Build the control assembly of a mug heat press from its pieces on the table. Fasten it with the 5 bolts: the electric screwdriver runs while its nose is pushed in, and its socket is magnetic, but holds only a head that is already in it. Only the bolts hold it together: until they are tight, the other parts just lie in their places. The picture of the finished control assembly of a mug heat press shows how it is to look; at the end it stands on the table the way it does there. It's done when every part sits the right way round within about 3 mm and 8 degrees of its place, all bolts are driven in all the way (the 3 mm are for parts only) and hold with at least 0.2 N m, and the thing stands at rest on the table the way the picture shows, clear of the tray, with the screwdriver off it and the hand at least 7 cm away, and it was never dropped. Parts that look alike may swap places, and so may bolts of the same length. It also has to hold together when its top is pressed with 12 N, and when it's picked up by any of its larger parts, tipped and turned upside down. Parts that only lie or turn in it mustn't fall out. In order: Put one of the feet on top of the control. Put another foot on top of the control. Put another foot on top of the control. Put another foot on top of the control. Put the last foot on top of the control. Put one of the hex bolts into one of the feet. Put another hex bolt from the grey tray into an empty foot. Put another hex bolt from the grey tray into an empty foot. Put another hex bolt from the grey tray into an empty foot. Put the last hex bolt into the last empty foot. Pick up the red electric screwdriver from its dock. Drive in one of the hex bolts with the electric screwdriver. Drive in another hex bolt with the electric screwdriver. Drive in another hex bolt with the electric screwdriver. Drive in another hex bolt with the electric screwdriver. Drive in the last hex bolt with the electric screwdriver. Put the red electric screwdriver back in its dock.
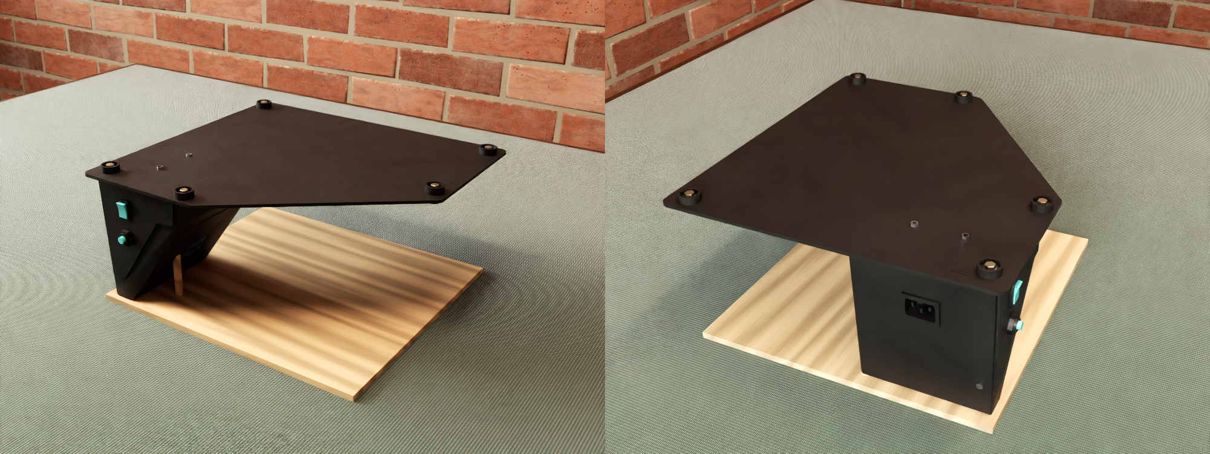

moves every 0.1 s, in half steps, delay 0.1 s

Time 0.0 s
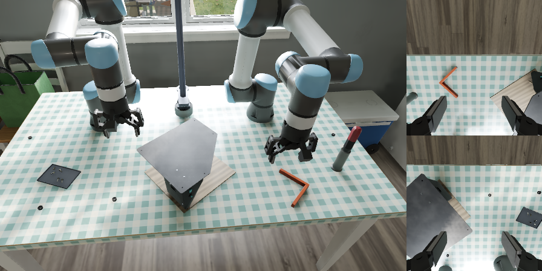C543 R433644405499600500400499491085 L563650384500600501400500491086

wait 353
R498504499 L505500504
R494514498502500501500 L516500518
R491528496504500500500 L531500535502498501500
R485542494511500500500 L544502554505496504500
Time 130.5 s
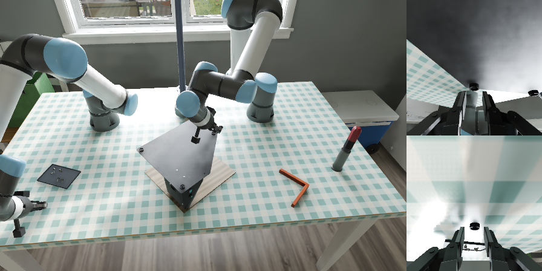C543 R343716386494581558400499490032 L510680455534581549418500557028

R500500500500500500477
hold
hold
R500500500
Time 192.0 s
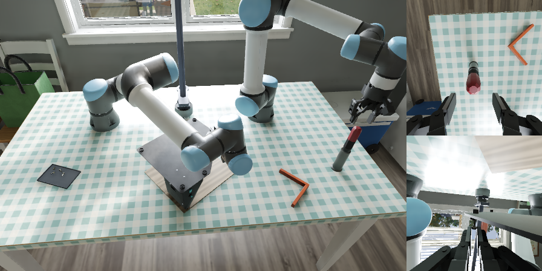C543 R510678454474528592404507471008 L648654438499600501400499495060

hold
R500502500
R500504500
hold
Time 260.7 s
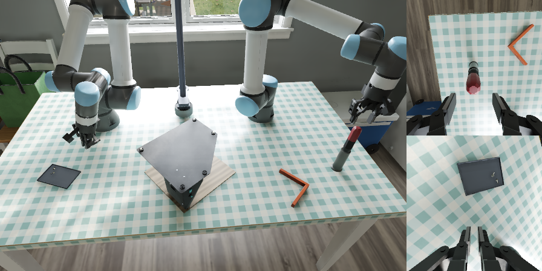C543 R375690441469595509421469552011 L648654438499600501400499495060

R437528479487532485500
R435528478487532485500
R436528477489532486500
R436528477489532484500
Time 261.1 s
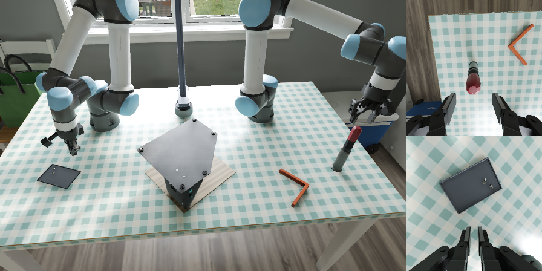C543 R362696437482598506433484573012 L648654438499600501400499495060

R438528477489532484500
R435530478491530485500
R435534478495528487500
R447538481496520489500
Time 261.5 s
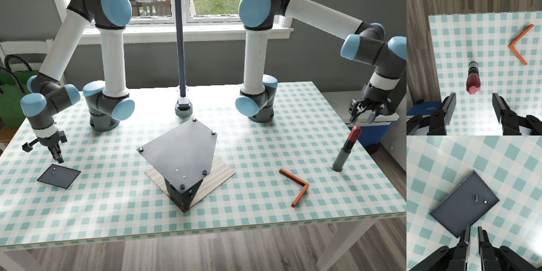C543 R348703432495600503451495587011 L648654438499600501400499495060

R463542486496512494500
R480538491496506498500
R494530498
R500520500
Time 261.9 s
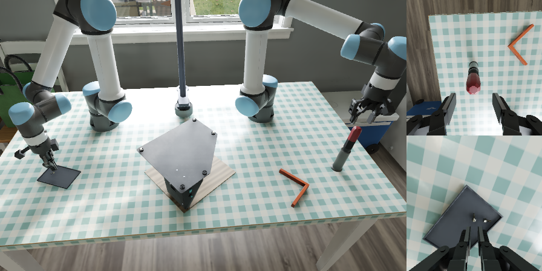C543 R341711430500600501459499591012 L648654438499600501400499495060

R500512500500500500500
hold
R500502500
hold
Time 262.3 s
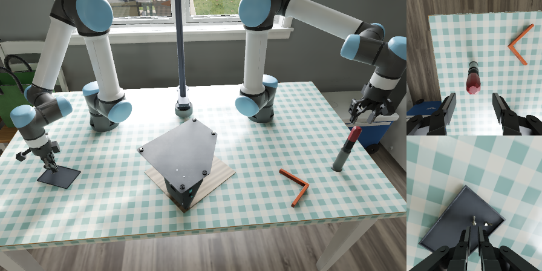C543 R341713430500600501459499591012 L648654438499600501400499495060

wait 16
R498504499
R498506499
R500506500
R500504500
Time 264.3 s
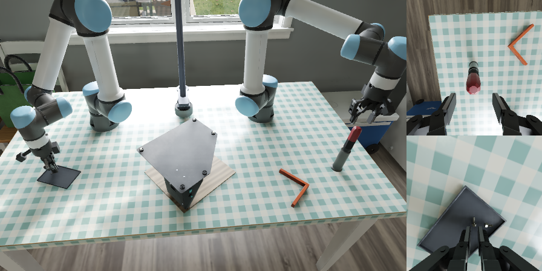C543 R340714430500600501459499591012 L648654438499600501400499495060

hold
R500502500
R500504500
R500506500
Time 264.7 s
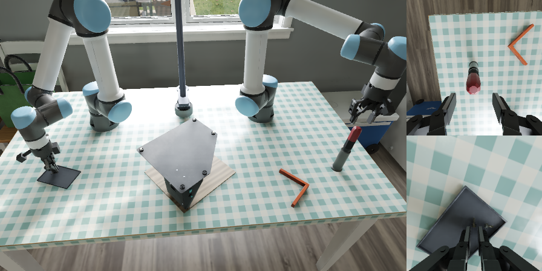C543 R340715430500600501459499591012 L648654438499600501400499495060

R500506500
R500504500
R500504500
hold
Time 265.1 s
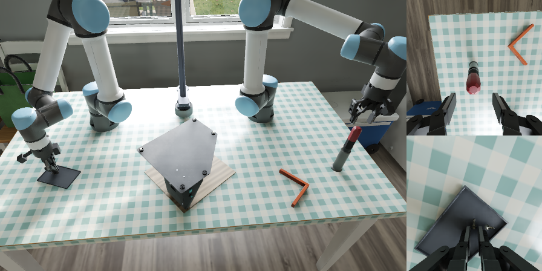C543 R340716430500600501459499591012 L648654438499600501400499495060

R500502500
R500502500
R500504500
hold
